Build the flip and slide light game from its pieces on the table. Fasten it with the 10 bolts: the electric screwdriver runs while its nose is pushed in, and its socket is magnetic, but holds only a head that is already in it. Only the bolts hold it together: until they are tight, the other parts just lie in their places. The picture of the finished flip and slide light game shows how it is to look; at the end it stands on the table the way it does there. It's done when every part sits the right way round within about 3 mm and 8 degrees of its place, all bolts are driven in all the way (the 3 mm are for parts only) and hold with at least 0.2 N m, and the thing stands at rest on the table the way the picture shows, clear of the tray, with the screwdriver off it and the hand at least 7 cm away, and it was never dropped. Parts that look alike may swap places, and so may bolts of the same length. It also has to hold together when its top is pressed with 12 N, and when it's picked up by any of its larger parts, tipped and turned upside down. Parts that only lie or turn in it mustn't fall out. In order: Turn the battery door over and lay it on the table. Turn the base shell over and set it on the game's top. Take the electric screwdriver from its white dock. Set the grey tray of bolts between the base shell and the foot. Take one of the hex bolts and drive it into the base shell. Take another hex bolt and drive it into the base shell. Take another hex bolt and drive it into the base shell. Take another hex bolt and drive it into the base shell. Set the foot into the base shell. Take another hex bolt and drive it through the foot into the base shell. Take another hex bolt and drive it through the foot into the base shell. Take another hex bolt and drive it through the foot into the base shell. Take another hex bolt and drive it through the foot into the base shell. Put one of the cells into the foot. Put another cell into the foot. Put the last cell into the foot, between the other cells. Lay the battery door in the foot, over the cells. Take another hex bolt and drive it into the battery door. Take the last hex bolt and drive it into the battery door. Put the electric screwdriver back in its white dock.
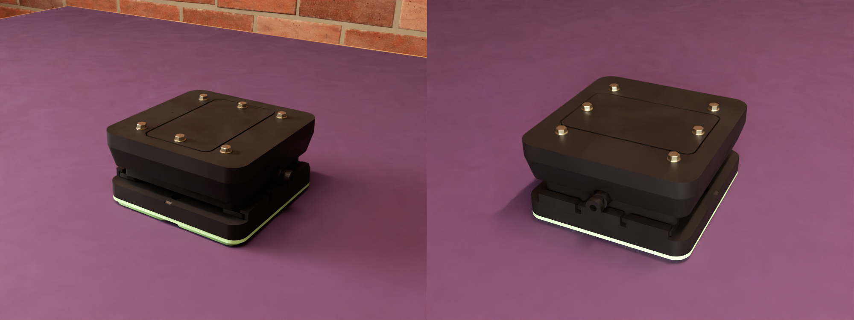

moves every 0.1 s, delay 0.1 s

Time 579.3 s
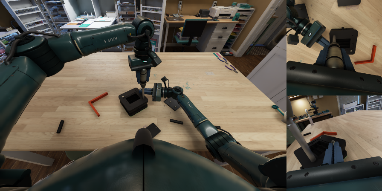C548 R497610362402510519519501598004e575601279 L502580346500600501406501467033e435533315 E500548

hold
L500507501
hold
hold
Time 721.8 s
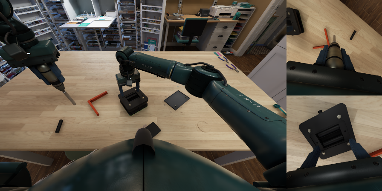C548 R483605349499600500406499465080e549552312 L423561322501600501406501467033e375529269 E500548

R496502492500540500500
R496501492500541500500
R496500491500541500500e498509498
R496500491500541500500
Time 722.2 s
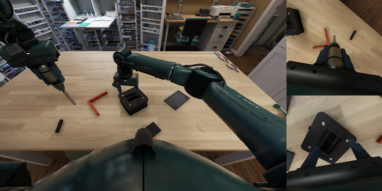C548 R481605347499600501402499520080e549553312 L423561322501600501406501467033e375529269 E500548

R496501491500541500500
R496501492500540500500
R496501492500539500500
R496501493500536500500
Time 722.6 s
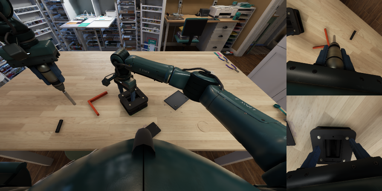C548 R479605344499600501429499571080e548557311 L423561322501600501406501467033e375529270 E500548

R496501493500534500500
R496501494500528500500
R497501496500520501500
R498501498500512501500
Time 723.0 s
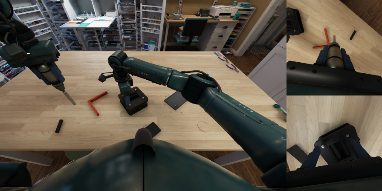C548 R478606342500600501470499595080e547558311 L423561322501600501406501467033e375529270 E500548

R500501500500505500500
hold
R500500500
R500500500500500500500
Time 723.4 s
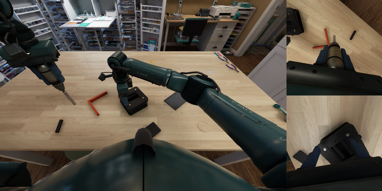C548 R478606342500600501480499598080e547559310 L423561322501600501406501467033e375529270 E500548

hold
B499501500
B491506500
B479514500
B466522500
B461526500
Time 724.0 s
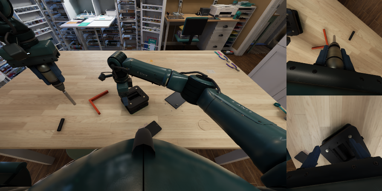C548 R477606341500600501480499598080e547559310 L423562322500600500406500467033e375529269 E500548

B463525499
B473519499
B487509500
B498503500
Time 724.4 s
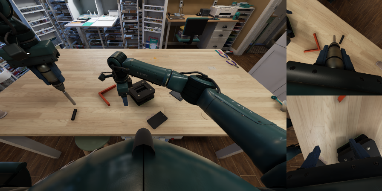C548 R478606342500600501480499598080e548559311 L423561322501600501406501467033e376529270 E500548

B501504500
B499510500
B497517500
R499499499 B496522500
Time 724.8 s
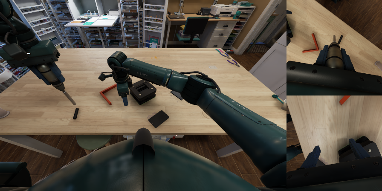C548 R477606342500600501480499598080e547559310 L423561322500600501406500467033e375529269 E500548

B495526500
B494530500
B493533499
B493535499
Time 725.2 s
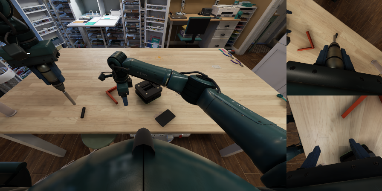C548 R477606342500600501480499598080e547559310 L423561322500600501406501467033e375529269 E500548

B493537500
B493538500
B493539500
B493539500
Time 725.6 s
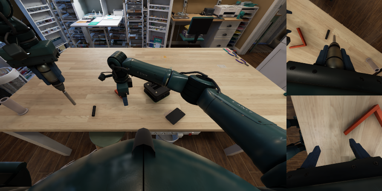C548 R478606342500600501480499598080e547559310 L423561322500600501406501467033e375529269 E500548

B493538500
B493537500
B494535499
B494532500
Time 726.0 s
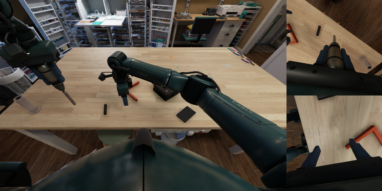C548 R478606342500600501480499598080e547559310 L423561322501600501406501467033e375529269 E500548

B495528500
B495524500
B496520499
B497515500
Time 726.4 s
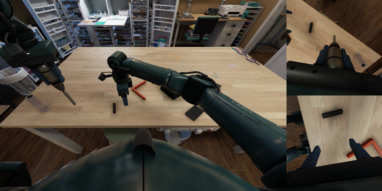C548 R478606342500600501480499598080e547559310 L423561322501600501406501467033e375529270 E500548

B499510500
hold
B500505500
B500511500
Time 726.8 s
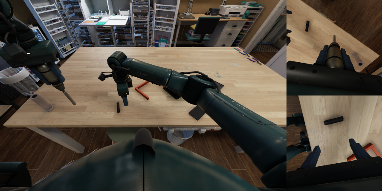C548 R478606342500600501480499598080e547559310 L423562322501600501406501467033e375529269 E500548

B500519500
B500525500
B499526500
B500522500
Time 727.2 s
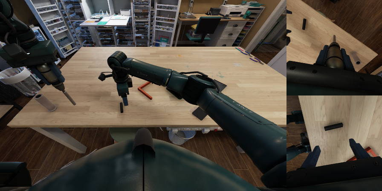C548 R478606342500600501480499598080e547559310 L423561322500600501406501467033e375529269 E500548

B500513500
hold
hold
hold
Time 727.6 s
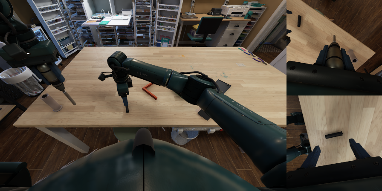C548 R478606342500600501480499598080e547559310 L423562322501600501406501467033e376529269 E500548

hold
hold
hold
hold
hold
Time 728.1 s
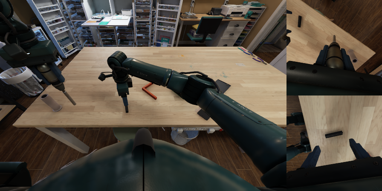C548 R478606342500600501480499598080e547559310 L423561322501600501406501467033e375529269 E500548

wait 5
R500504500
R499509500
R499515499
R498520498
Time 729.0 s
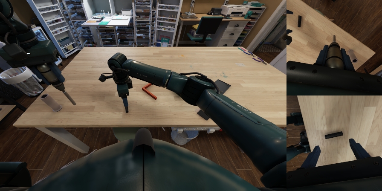C548 R477608342500600501480499598080e547560310 L423561322501600501406501467033e375529269 E500548

R498523499
R498521499
R500515500
R500507500
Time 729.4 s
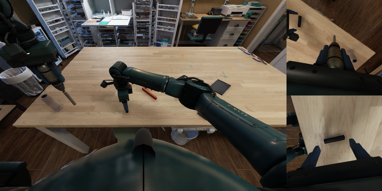C548 R477617341500600501480499598080e546563309 L423561322501600501406501467033e375529269 E500548

R500502500
hold
hold
R500500500
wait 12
R501501500500500500460
R502502500
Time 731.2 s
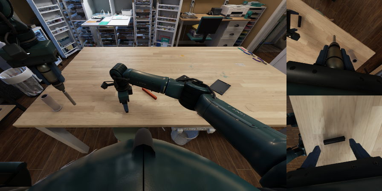C548 R477618341500600501480499598080e546564308 L423561322501600501406501467033e375529269 E500548

R503505500
R503510500500501500500
R502513500
R501512500
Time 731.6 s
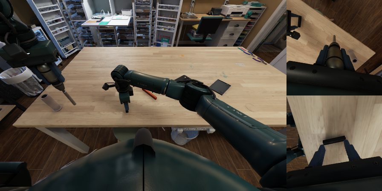C548 R478621341500600501481499598048e547565308 L423561322501600501406501467033e375529269 E500548

R501509500
R500506500
R500504500
R499502500
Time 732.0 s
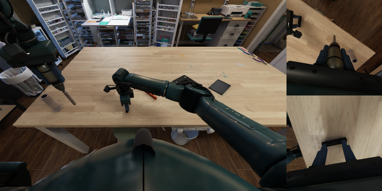C548 R478624341500600501481499598040e547567308 L423561322501600501406501467033e375529270 E500548

R497502499
R494503498
R491503498
R490502498
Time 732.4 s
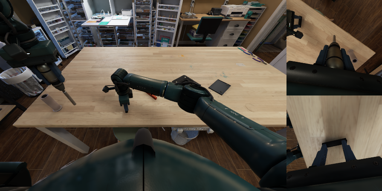C548 R476624341500600501481499598040e546567307 L423561322500600501406501467033e375529270 E500548

R490502498
R492502498
R494502499
R497500500
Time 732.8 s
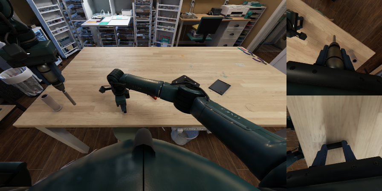C548 R472624340500600501481499598040e542566307 L423561322500600501406501467033e375529270 E500548

R500498500500500500540
R501494500
R501490500
R502486501
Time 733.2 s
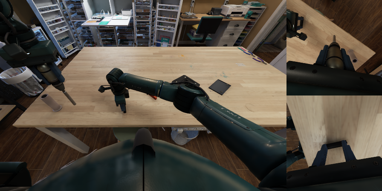C548 R472623340500600501481499598040e541566307 L423561322501600501406501467033e375529269 E500548

R504486502
R504490501
R502495501
hold
